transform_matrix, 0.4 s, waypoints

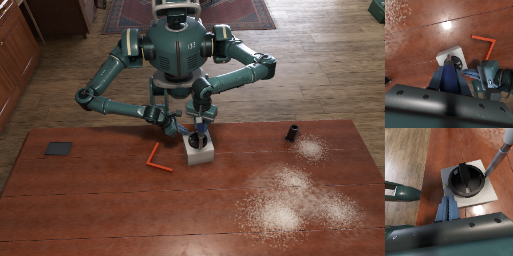R 380 10 119, -10 66 -75, 99 15 0, 4. L 475 74 260, 0 0 -100, -44 -90 0, 29. Base. Camera 1198 -12 1121, -64 4 -77, 8 100 -1
right matrix: -0.106 0.989 -0.099 0.380 0.741 0.145 0.656 0.010 0.664 -0.004 -0.748 0.119; gripper: 0.004
left matrix: 0.897 -0.443 -0.002 0.475 -0.443 -0.897 -0.004 0.074 0.000 0.005 -1.000 0.260; gripper: 0.029
base: 0.000 0.000 0.000

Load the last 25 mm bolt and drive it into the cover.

right gripper: 0.007
left matrix: 0.897 -0.443 -0.002 0.475 -0.443 -0.897 -0.004 0.074 0.000 0.004 -1.000 0.253; gripper: 0.001
